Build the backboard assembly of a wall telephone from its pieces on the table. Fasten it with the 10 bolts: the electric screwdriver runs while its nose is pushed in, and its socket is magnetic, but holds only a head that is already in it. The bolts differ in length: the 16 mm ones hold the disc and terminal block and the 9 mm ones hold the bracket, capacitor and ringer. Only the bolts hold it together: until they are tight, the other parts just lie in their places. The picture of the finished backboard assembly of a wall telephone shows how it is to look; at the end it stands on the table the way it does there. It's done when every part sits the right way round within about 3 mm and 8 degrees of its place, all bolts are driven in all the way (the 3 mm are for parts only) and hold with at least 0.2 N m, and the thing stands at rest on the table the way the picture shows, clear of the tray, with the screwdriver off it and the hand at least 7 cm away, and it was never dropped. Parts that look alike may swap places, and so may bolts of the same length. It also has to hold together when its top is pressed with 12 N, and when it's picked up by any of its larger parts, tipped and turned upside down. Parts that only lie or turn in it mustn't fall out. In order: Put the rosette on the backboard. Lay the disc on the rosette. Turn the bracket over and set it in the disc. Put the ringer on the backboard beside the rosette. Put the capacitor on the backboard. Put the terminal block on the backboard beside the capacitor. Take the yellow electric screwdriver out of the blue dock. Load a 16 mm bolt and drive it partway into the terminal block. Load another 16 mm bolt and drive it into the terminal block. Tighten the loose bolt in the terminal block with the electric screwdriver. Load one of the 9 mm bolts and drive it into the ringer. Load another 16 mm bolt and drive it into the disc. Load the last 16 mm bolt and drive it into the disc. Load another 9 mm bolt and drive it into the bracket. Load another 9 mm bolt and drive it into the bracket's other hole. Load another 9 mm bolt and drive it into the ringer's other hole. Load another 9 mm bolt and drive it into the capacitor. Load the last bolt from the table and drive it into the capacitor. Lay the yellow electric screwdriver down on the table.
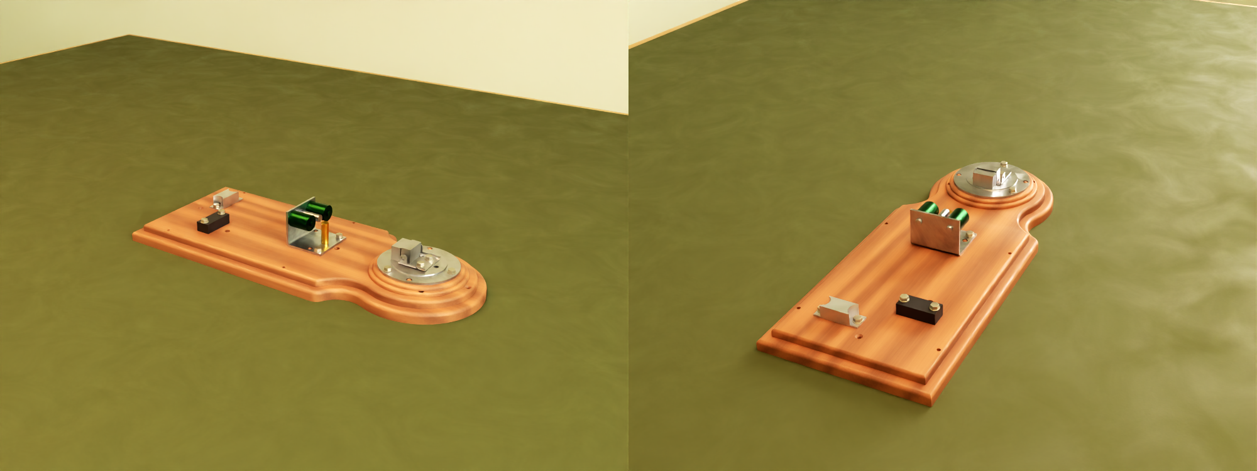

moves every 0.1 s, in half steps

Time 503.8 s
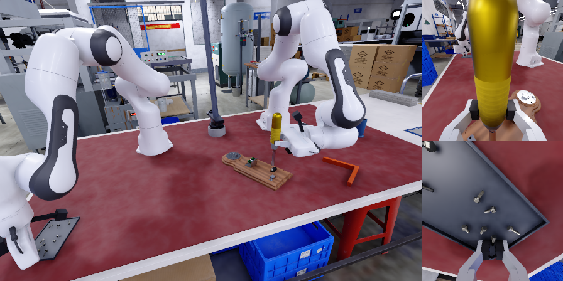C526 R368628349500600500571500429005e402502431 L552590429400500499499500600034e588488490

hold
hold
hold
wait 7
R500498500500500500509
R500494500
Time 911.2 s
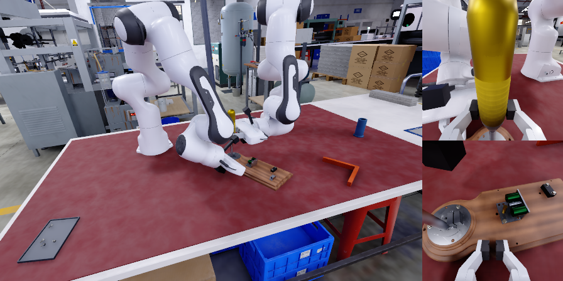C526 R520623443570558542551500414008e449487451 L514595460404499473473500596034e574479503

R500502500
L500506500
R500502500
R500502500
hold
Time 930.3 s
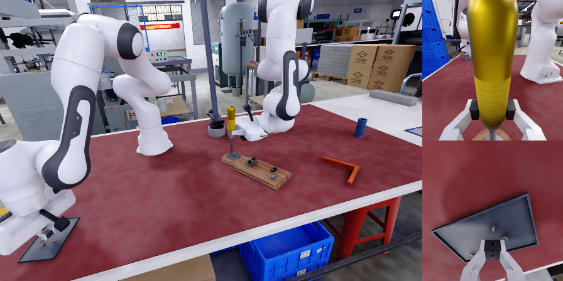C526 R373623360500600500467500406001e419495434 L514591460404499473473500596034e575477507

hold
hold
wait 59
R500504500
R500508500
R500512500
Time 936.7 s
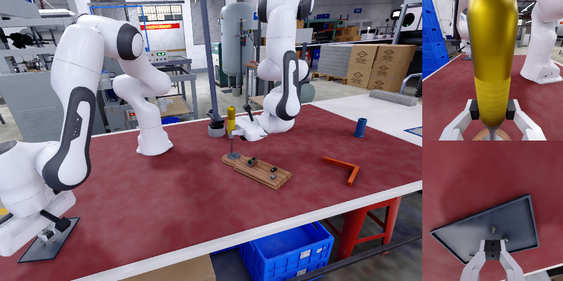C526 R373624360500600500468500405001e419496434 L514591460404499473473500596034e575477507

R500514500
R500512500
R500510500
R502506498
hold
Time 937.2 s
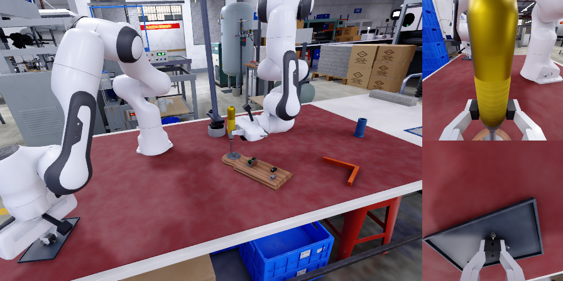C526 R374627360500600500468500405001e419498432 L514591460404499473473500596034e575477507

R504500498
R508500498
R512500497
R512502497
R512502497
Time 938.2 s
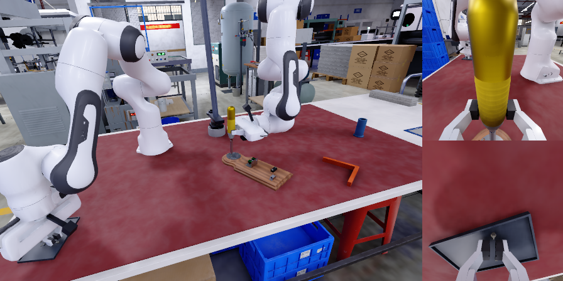C526 R378627358500600500469500405007e421497433 L514591460404499473473500596034e575477507

R496484500
R498486500
R500492500
hold
hold
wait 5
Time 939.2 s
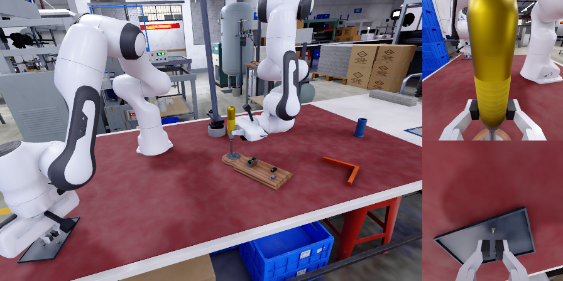C526 R377624358500600500469500405007e421496434 L514591460404499473473500596034e575477507

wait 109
R500502500
R500506500
R500510500
R500512500
R500512500
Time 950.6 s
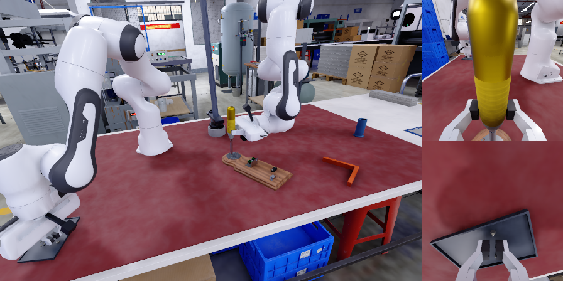C526 R377626358500600500469500405007e420497433 L514591460404499473473500596034e575477507

R500510500
R500508500
hold
R500504500
hold
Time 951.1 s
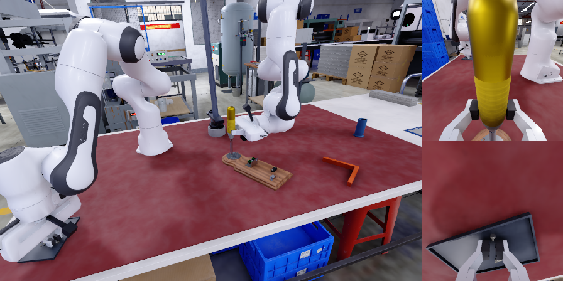C526 R378628358500600500469500405007e420498432 L514591460404499473473500596034e575477507

R500504500
hold
R500502500
hold
R500502500
R500502500498500500493
hold
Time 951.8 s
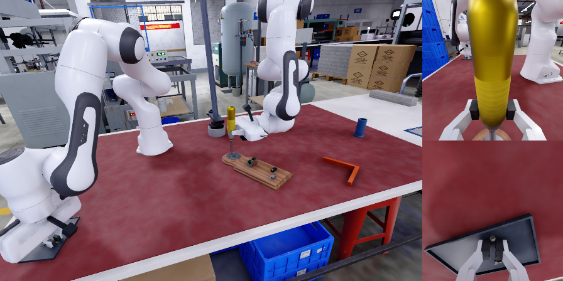C526 R378628358500600500469500405007e420498432 L514591460404499473473500596034e575477507

hold
hold
hold
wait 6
R500500500500500500509
R500498500
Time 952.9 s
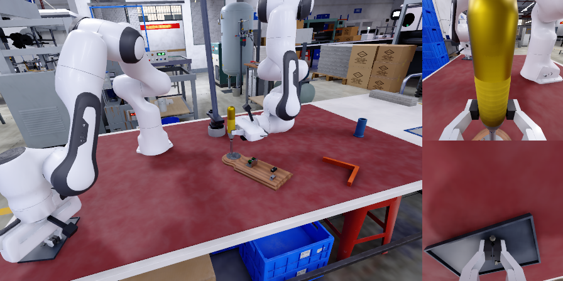C526 R378628358500600499469499405002e420498432 L514591460404499473473500596034e575477507

R500492500
R500484500
R498478500500500500509
R498478500
R500482500502500500509
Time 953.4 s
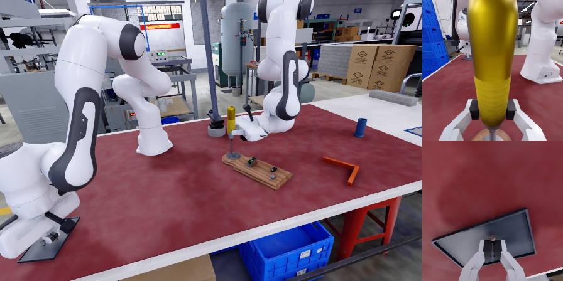C526 R377624358500600499469499405003e420496434 L514591460404499473473500596034e575477507

R502490500
R502496500
hold
hold
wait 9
R506500504500500498500
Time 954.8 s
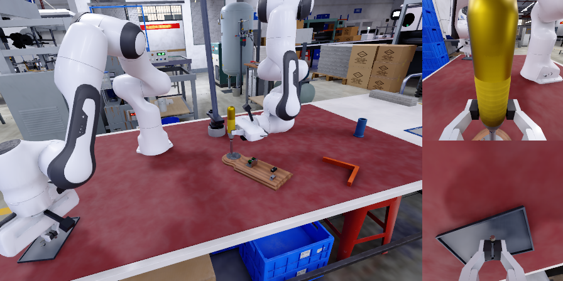C526 R378623358500600500469500405003e421495434 L514591460404499473473500596034e575477507

R517498509500498494500
R533496518503496488500
R552492527505492480500
R572490536506488472500
R587486543508486463500
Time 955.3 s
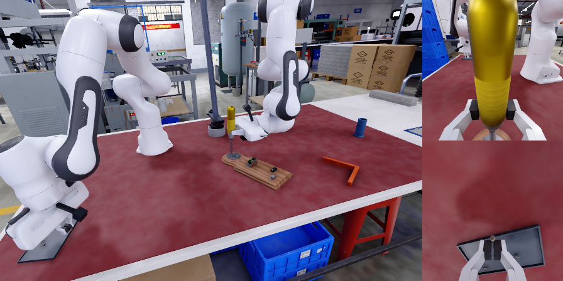C526 R388622364514599503475507403003e419490438 L514591460404499473473500596034e575477507

R595486547508486459500
R593484545508488461500
R593484545508486461500 L500494498
R597484546506486458500 L500484498
R597484548504488458500 L495472488500502500500
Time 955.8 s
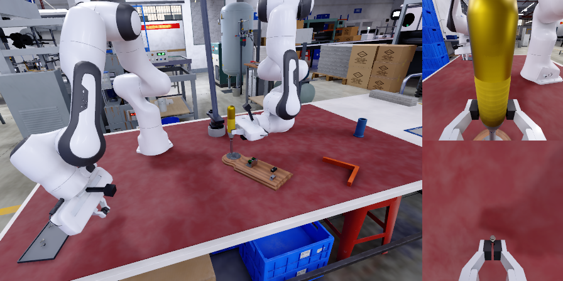C526 R413618376546588513492518402003e416484445 L514590460404499473473500596034e576476508

R595484549504488460500 L486464471500504500500
R593484549504488460500 L473458449498508500500
R595486549503490456500 L462460432500512500500
R595484549501490456500 L457462418500514500500
R593484547500490458500 L457464412500514500500
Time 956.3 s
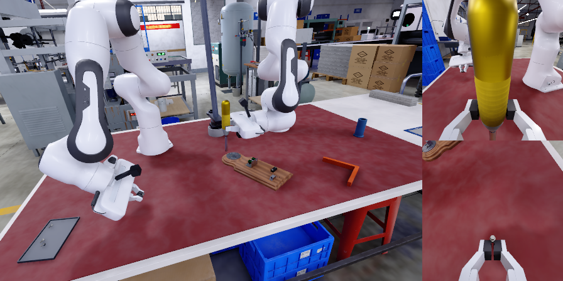C526 R438614389573566520509520402003e415483447 L506580446402499482482500598034e576475509

R591486547500492458500 L457466412498512500500e481520475
R593486549500494458500 L457470416498512500500
R593486549500494458500 L455472418500512500500
R591486547500494458500 L455472418500510500500
R589486547500494458500 L456474428500510500500
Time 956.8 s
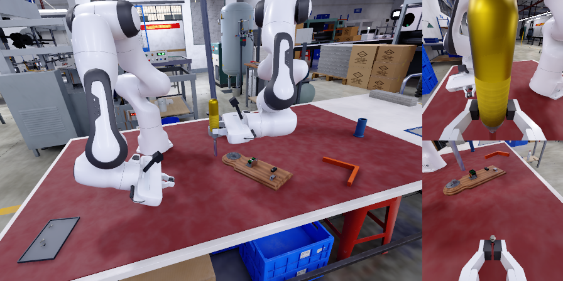C526 R463610401590536525522513403003e416485444 L494572424400499495495500600034e571482500

R593482551497496456500 L459482444500508500500
R589482547498498458500 L466492462
R576486540498500464500 L471500480
R558490529498500472500 L479504491
R539494522499500480500 L486504497
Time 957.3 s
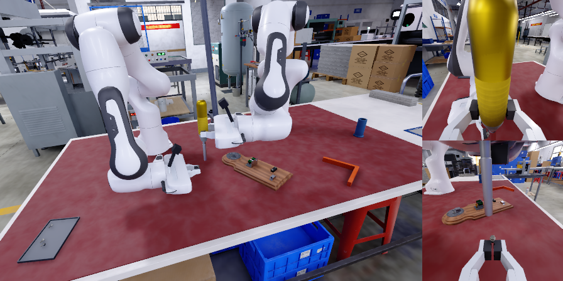C526 R484606412596505527526502404003e417491438 L486570414400499499499500600034e568487495

R523496513499500488500 L494504498500500500500
hold
hold
L500498500
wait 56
L500502500
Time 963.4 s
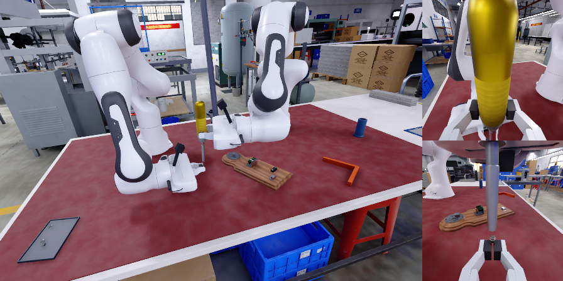C526 R487606414596500527527500404003e417493436 L485571414400499499499500600034e567488495

L500504500
L500508500
L500510500
L500512500
L500510498
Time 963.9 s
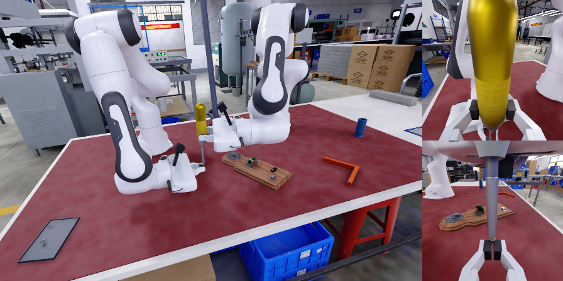C526 R487606414596500527527500404003e417493436 L485573414400499499499500600034e567489494

R502500500500500500509 L500508498
L500508500
L500502500
L500498500
L498496500
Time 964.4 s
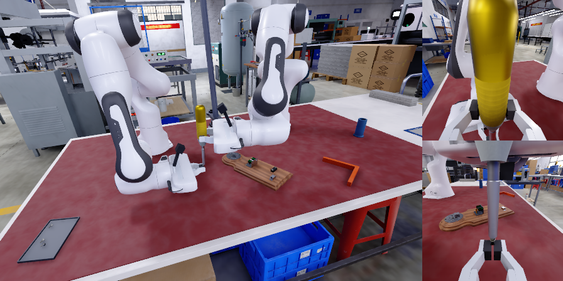C526 R487606414596501527527500404003e417493436 L485574414400499499499500600034e567489494

L496494498
L494496498
R498498500 L494500498
L496504500
R500500500 L498506500
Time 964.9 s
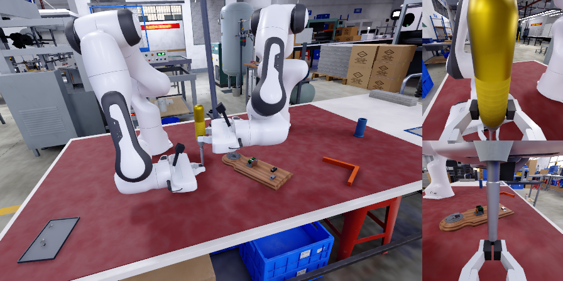C526 R487606414596501526526500404003e417492436 L484574414400499499499500600034e566490493

L500508500
L500508502
L500508502
L500508500
L502508500
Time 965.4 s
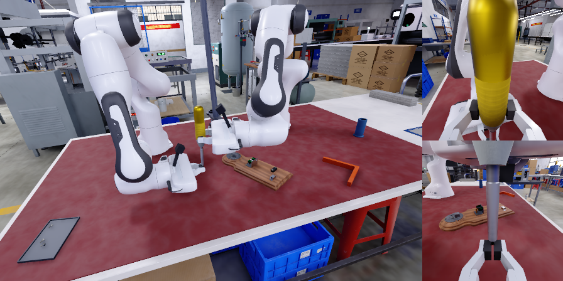C526 R487606414596501526526500404003e417493436 L484575414400499499499500600034e566490493

hold
hold
L500504500
L500502500
L500498500
hold
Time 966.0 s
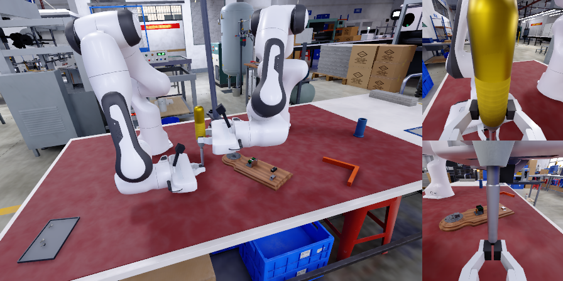C526 R487606414596501526526500404003e417493436 L484575414400499499499500600034e566490493

hold
hold
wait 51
R500498500500500498514
R500498500500500498512
hold
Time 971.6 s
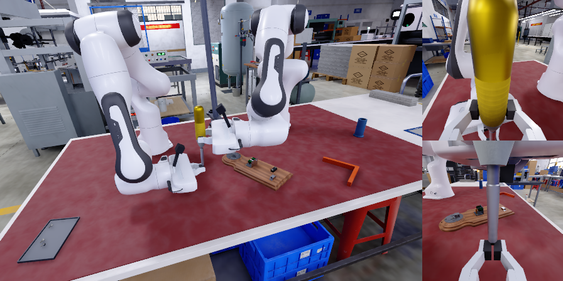C526 R487606414596500526526500404009e417493436 L484575414400499499499500600034e566490493

hold
hold
hold
hold
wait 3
L502498500
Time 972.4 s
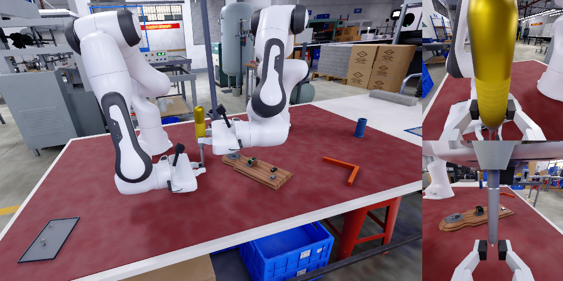C526 R487606414596500526526500404015e417493436 L484575414400499499499500600034e566490493

L506496502
R500498502 L512494503
R504492508500500504500 L523492513
R509482518498500506497 L534494526e509480518
R518464533497498510509 L543500546
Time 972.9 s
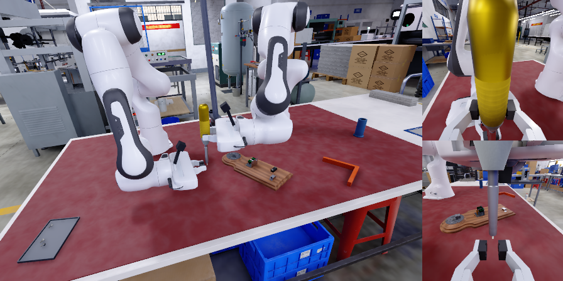C526 R488604416596502526526500404015e418490439 L489574416400499498498500600034e568487495

R525452547497498514500 L548506561
R531448558495500518500 L553514577
R532456564493500520497 L553518589
R532470570493500520496 L549520593
R532488574493498520509 L549520591
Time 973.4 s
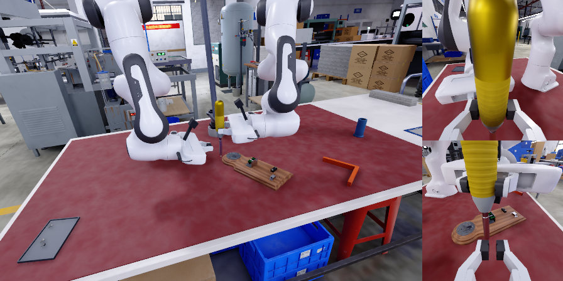C526 R495593431595519526526500404010e425473461 L502578437400499498498500600034e574479503

R534516574495498522497 L551518593
R534538572495500522500 L555518593
R534562572493500522497 L549522585
R534578572493500520500 L538528574
R530586566495500518500 L525534551
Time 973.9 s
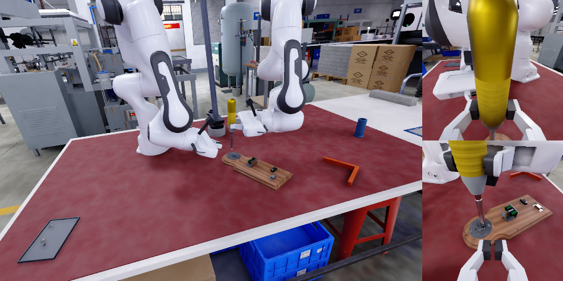C526 R504604450589538525527500404008e433473465 L515583459400499498498500600034e579475509

R525582555495500516500 L516534529
R518570539497500514500 L505530512
R511554525499500510500 L500522504
R505532512 L498514500
R500516504
